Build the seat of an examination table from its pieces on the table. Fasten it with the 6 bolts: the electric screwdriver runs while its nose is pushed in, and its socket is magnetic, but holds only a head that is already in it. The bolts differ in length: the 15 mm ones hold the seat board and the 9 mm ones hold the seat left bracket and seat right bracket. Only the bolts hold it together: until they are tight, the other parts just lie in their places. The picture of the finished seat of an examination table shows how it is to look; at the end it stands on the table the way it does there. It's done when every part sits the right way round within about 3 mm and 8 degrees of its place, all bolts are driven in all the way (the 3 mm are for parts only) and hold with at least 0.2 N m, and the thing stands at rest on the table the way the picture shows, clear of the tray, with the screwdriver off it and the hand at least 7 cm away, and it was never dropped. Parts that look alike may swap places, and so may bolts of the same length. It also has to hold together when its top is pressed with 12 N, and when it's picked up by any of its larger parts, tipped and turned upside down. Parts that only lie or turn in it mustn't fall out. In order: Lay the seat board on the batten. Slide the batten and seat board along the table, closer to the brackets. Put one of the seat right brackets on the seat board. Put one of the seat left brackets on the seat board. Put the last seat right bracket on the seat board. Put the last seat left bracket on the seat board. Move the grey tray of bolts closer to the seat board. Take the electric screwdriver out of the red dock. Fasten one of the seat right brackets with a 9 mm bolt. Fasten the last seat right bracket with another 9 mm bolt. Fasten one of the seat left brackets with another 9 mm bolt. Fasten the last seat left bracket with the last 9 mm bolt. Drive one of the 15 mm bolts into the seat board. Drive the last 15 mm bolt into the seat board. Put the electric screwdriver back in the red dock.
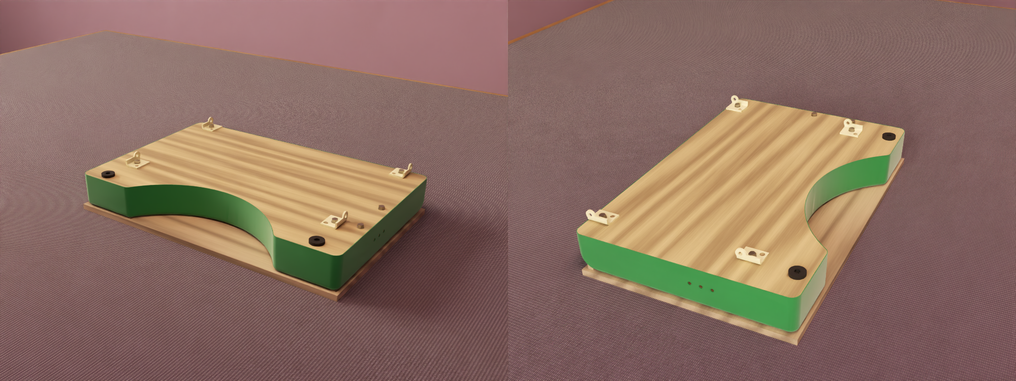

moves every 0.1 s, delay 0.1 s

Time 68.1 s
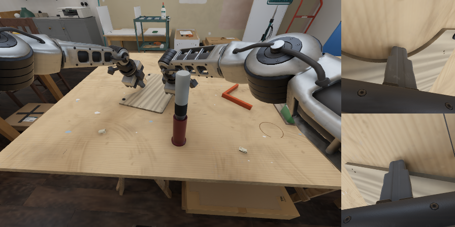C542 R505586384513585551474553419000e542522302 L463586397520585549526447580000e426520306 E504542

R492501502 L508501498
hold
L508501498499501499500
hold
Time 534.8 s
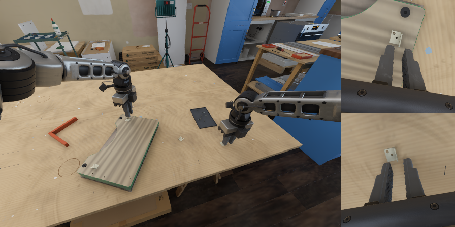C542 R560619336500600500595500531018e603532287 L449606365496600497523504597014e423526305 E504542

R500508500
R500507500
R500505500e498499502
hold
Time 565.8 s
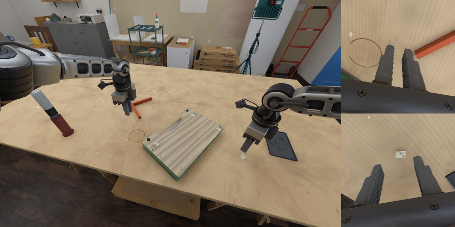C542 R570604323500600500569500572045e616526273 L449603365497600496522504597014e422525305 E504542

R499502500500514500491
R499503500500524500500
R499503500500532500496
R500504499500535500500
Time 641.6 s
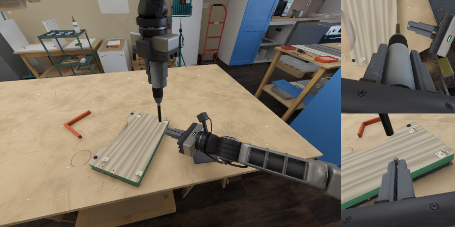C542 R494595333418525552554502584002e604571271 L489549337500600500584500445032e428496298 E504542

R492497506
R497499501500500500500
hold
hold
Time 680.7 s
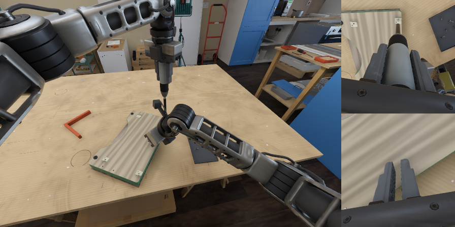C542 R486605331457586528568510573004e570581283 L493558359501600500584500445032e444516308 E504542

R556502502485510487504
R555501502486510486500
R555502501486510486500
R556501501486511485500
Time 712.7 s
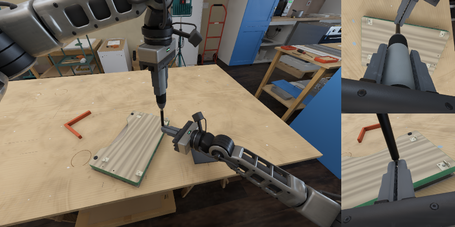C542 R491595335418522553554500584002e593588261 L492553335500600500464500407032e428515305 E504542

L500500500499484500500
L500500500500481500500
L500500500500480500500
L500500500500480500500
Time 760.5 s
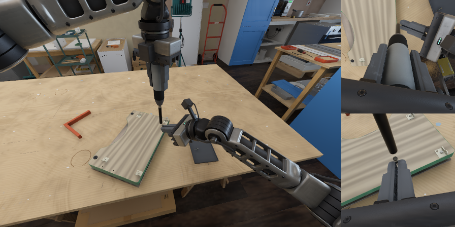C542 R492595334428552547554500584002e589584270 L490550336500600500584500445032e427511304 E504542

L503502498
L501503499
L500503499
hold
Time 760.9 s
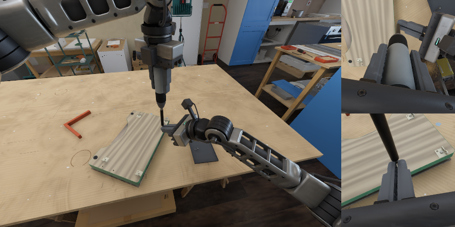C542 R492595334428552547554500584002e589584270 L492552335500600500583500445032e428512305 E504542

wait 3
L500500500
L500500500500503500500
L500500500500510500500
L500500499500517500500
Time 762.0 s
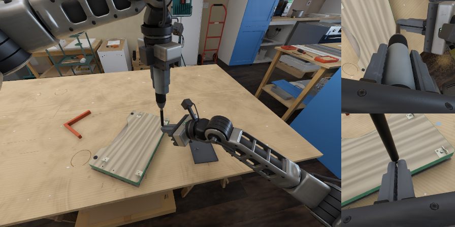C542 R492595334428552547554500584002e589584270 L492552335500600500565500424032e428513305 E504542

L500499499500519500500
L500500500499519500500
L500500500499519500500
L500500499500519500500
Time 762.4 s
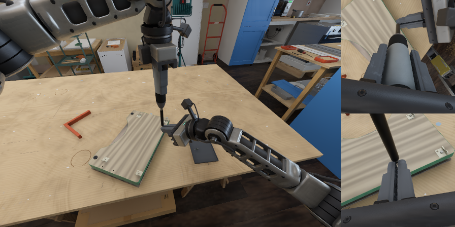C542 R492595334428552547554500584002e589584270 L492552335500600500540500408032e428514305 E504542

L500499499500520500500
L500500499500520500500
L500500499500519500500
L500499499499519500500
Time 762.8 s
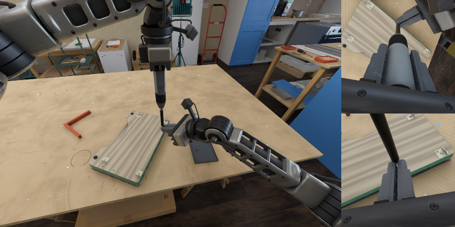C542 R492595334428552547554500584002e589584270 L492552334500600501511501401032e428515305 E504542

L500499499499519500500
L500499499499519500500
L500500499500519500500
L500500499499519500500
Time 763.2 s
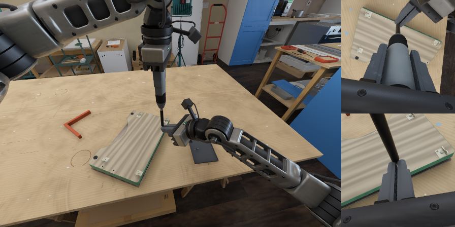C542 R492595334428552547554500584002e589584270 L492552334500600500479501402032e428516305 E504542

L500500500499519500500
L500500499499516500500
L500500499500505500500
L500500499500496500500
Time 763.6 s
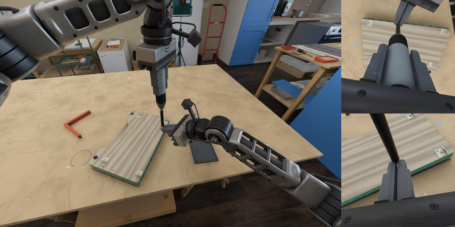C542 R492595334428552547554500584002e589584270 L492553334500600500457500410032e428516306 E504542

L500500500499493500500
L500500500499494500500
hold
hold
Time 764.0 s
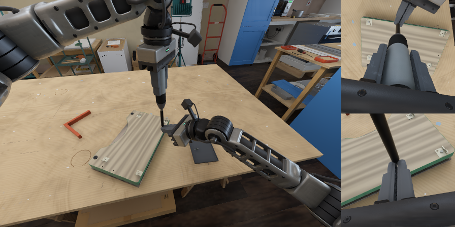C542 R492595334428552546554500584002e589584270 L492553334500600500463500407032e428516306 E504542

hold
hold
Le502508502
hold
hold
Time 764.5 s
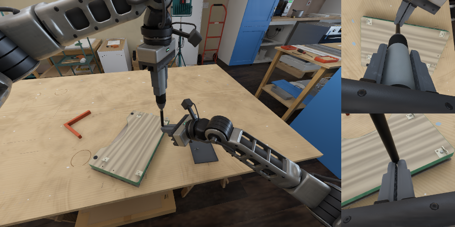C542 R492595334428552546554500584002e589584270 L492553334500600500464500407032e428518306 E504542

hold
R500500500500500501514
R500500500500500501509
R500500500500500500500 L500499500e499495499
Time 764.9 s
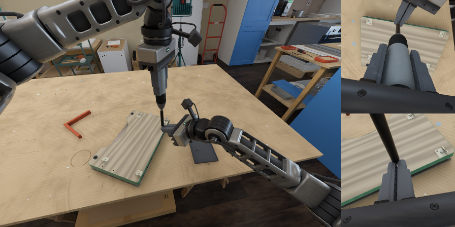C542 R492595334428551546554500584006e589584270 L492553334500600500464500407032e428518306 E504542

hold
hold
hold
hold
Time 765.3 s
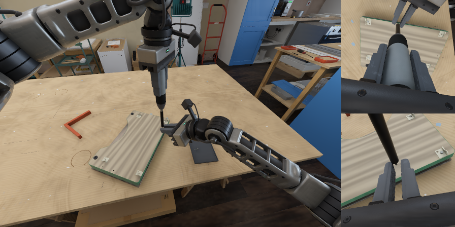C542 R492595334428551547554500584011e589585270 L492553334500600500464500407032e428517306 E504542

L500494500e500492498
L500487500e500484496
L500484500e501482496
L500485500
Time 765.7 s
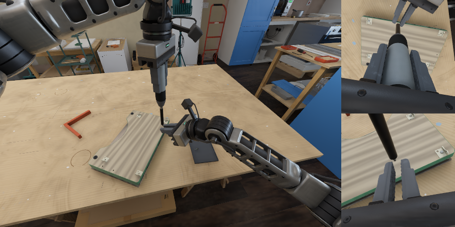C542 R492595334428551546554500584011e589585270 L492549334500600500464500407032e428514305 E504542

L500490500e501490497
hold
L500498500
hold
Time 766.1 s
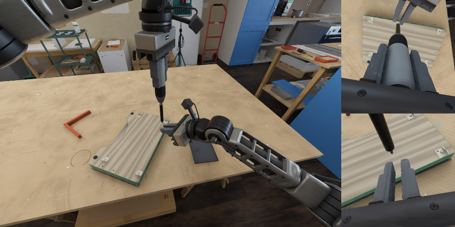C542 R492595334428551546554500584011e589584270 L492546334500600500464500407032e429510304 E504542

hold
hold
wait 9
R504500496 L496500498500497500500e495497498
R508501491500500499503 L489502494500492500500e486492494
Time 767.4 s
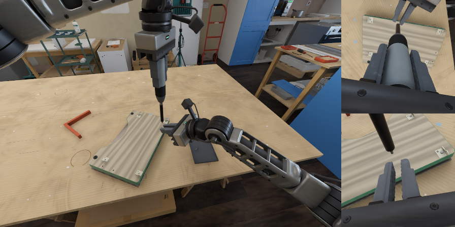C542 R492595334428551546554500584011e590584269 L491547334500600500465500406032e428509304 E504542

R497503491499500498500 L479504491500485500500
R476506495498500497494 L471506488500478500500
R459508498497500496500 L463509487500474500500
R453508499497500496493 L459510484500471500500e459502482
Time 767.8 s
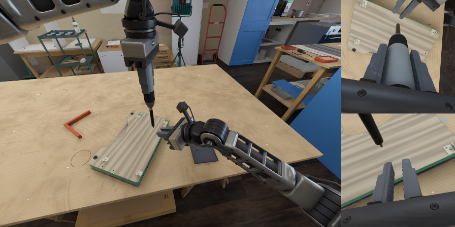C542 R487597331430555545554500584005e587586270 L482549330500600500489500401032e419508301 E504542

R452507499497501496500 L457511482500469500500
R452507500497501495495 L457511482499468500500
R456508500497500495500 L456512482499469500500
R462509500498500496500 L456511483499469501500
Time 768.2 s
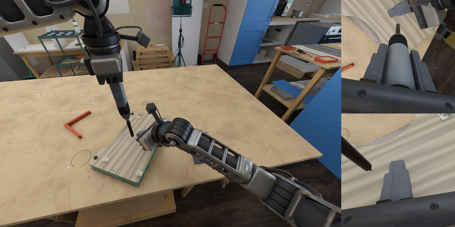C542 R466600331434561543554500584000e567588276 L463555322501600500535500406032e401511291 E504542

R474510500 L457510483500469501500
R487510500499500499500 L458511484500469500500
R495511500 L463514486500472500500
R498510500 L471517488499478500500
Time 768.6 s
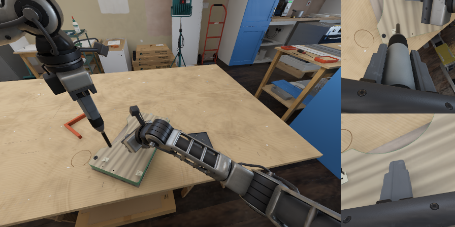C542 R456605331436565542554500584000e555587278 L445560315501600501573500432032e386516277 E504542

R500510501 L482517493499486500500
R501509501 L492515497
R501508501 L498510499500499501500
R500507500 L500504500
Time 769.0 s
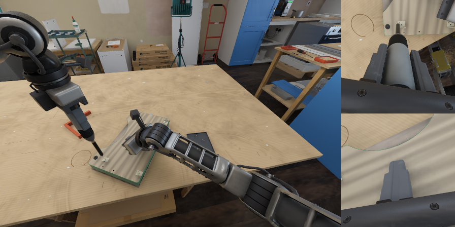C542 R456609331436564542554500584000e555588277 L438568312500600500584500445032e380522269 E504542

R500506499
hold
hold
hold
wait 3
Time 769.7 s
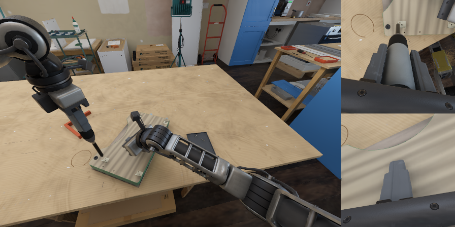C542 R456610331435564542554500584000e555589277 L438568312500600500584500445032e380522270 E504542

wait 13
L500500499
L503501497
L505503496
L506503496e501497501
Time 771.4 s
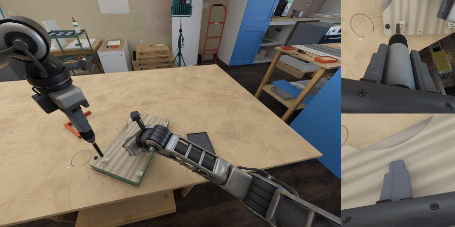C542 R456610331435564542554500584000e555589277 L438568311500600500584500445032e380522270 E504542

L504503497
L502502499
L501502500
L500502500
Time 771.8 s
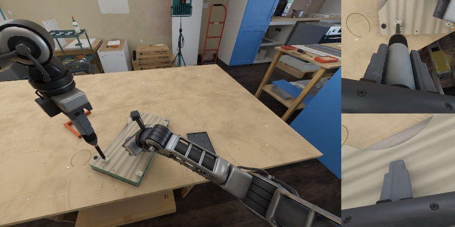C542 R456609331435564542554500584000e555589277 L440570310500600500584500445032e381521270 E504542

L500502500
hold
hold
hold
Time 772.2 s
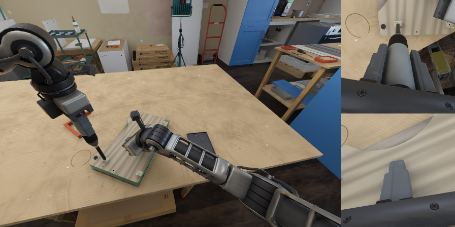C542 R456609331435564542554500584000e555589277 L440571310500600500584500445032e381521270 E504542

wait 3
L500500501
L500500502
L499500501
L499500499
L499500497
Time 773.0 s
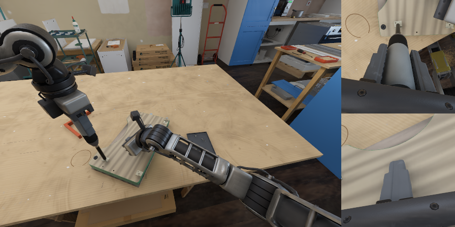C542 R456609331435564542554500584000e555589277 L440571310500600500584500445032e381521270 E504542

L500500498
L501500500
L502500501
L502500502
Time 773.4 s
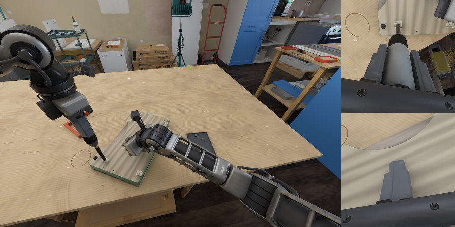C542 R456609331435564542554500584000e555589277 L440571310500600500584500445032e381521270 E504542

L501500502
L499500501
L498501500
L498501499
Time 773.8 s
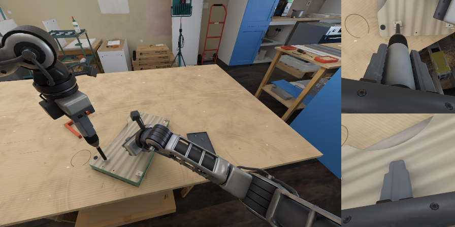C542 R456609331435564542554500584000e555589277 L441571310500600500584500445032e381521270 E504542

L498500499
L499500500
L501499500
hold
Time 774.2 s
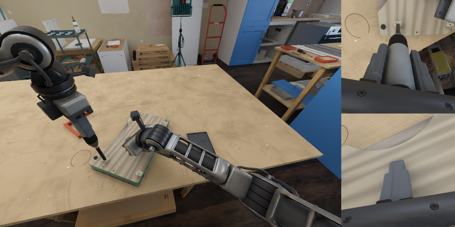C542 R456609331435564542554500584000e555589277 L440572310501600500584500445032e380522270 E504542

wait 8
L500500500
R501505500 L500502500
R501506500 L500504500
L500505500
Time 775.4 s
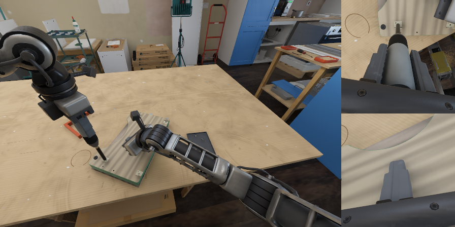C542 R456609331435564542554500584000e555589277 L440572310500600500584500445032e380522270 E504542

R501507500
hold
hold
L500504500
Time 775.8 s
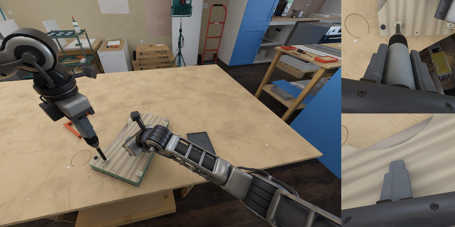C542 R456610331435563542554500584000e555589277 L440572310500600501584500445032e380522270 E504542

hold
R501507501
L500504501
hold
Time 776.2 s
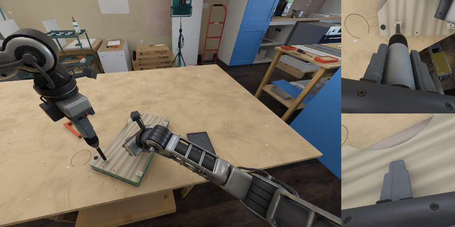C542 R456610331435563542554500584000e555589277 L440573310500600501584501445032e380522270 E504542

R501508500
L500504500
hold
hold
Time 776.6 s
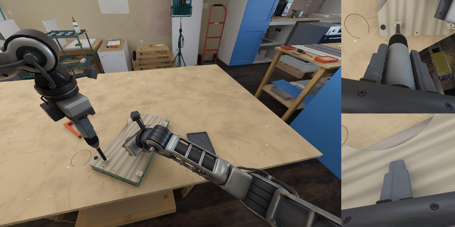C542 R455610331435563542554500584000e555589277 L440573310500600500584500445032e380522270 E504542

hold
L499504500
hold
L500504500
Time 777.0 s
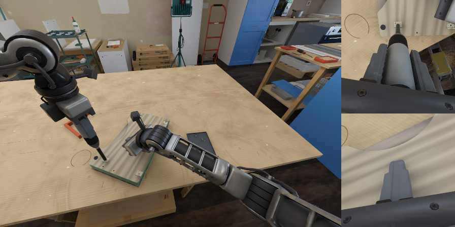C542 R455610331435563542554500584000e555589277 L440573310500600501584500445032e380522270 E504542

hold
hold
L500505500
hold
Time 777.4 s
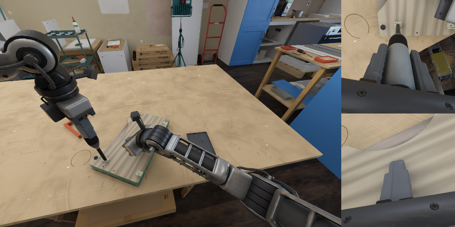C542 R455610331435563542554500584000e555589277 L440573310500600501584501445032e380522270 E504542

hold
hold
hold
hold
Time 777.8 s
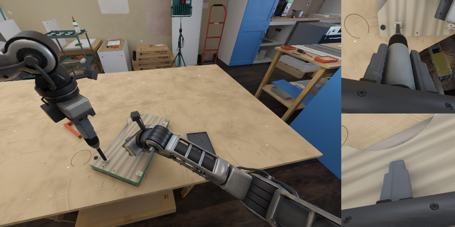C542 R455610331435563542554500584000e555589277 L440573310500600501584501445032e380522270 E504542

hold
hold
hold
L499505501
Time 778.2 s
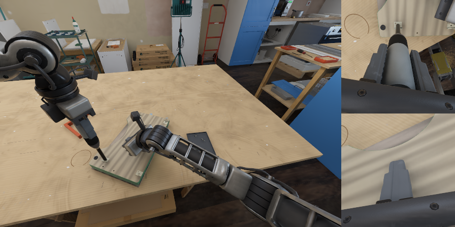C542 R455610331435563542554500584000e555589277 L440573310500600501584501445032e380522270 E504542

hold
L500504500
L500504500
hold
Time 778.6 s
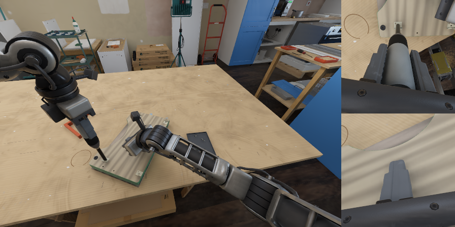C542 R455610331435563542554500584000e555589277 L440574310500600500584500445032e380522270 E504542

hold
hold
hold
L500505500
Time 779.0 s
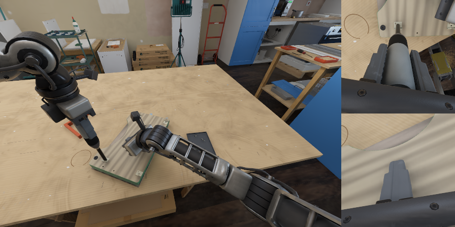C542 R455610331435563542554500584000e555589277 L440574310500600500584500445032e380522270 E504542

hold
hold
hold
hold
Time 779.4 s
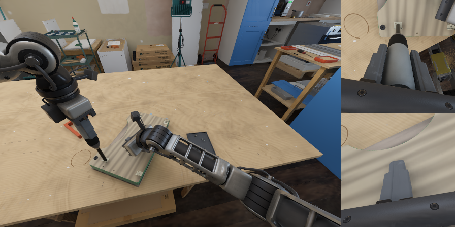C542 R455610331435563542554500584000e555589277 L440574310500600500584500446032e380522270 E504542

hold
hold
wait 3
Le505566509
hold
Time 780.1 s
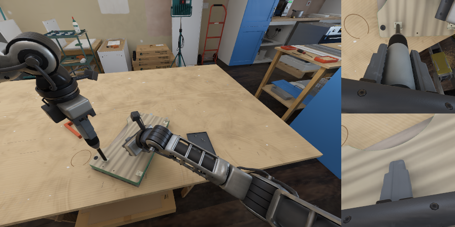C541 R455609331435563542554500584000e555589277 L440574310499600501584501445032e380522270 E504542

R501508501
hold
hold
hold
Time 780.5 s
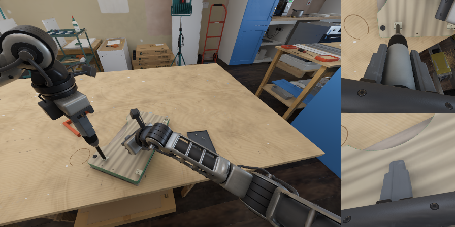C542 R456607331435563542554500584000e555588277 L440571310500600501584500445032e382536273 E504542

hold
hold
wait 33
L499502500
L499496500
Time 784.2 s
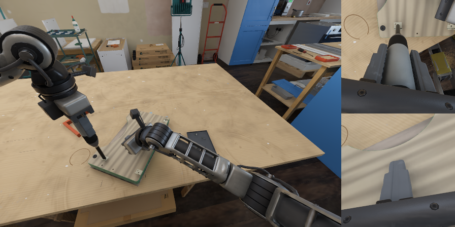C542 R455607331435563542554500584000e554588277 L440571310500600501584500445032e381536273 E504542

L500489500
L500481500
R503507499 L500474501e503487505
R505500498e502499500 L500472501e502483503
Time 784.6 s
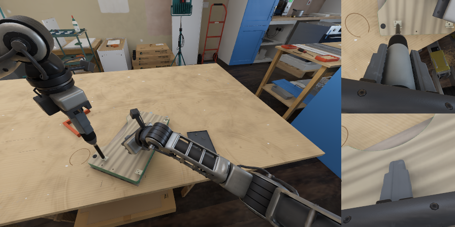C542 R455607331435563542554500584000e555588277 L440567310500600500584500445032e382535274 E504542

R509493498500500497500 L500475501e501482502
R517487500502497492500e510495512 L499481500
R525486503505493486500 L500486500e501490500
R534495506507489478500e518480522 L501494499
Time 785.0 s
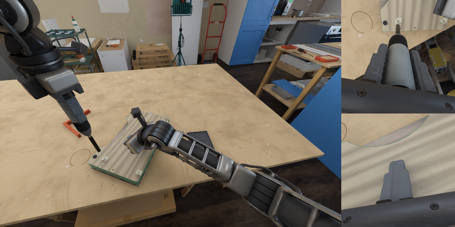C542 R460605331438566542553496585000e557587279 L440557310500600500584500445032e383529275 E504542

R539499509508486473514
R542502510508484471506
R544504510506484471500
R545502510505483471500
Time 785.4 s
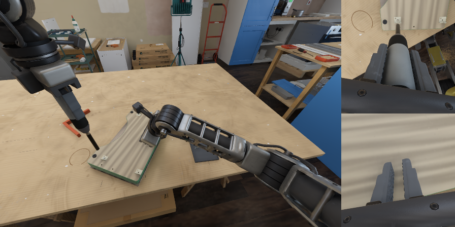C542 R476603334457581541529469591004e565576288 L441555310500600500584500445032e383526275 E504542

R545502509503482471505
R545502509501481472500
R544502509500481472500
R543501508498481472500
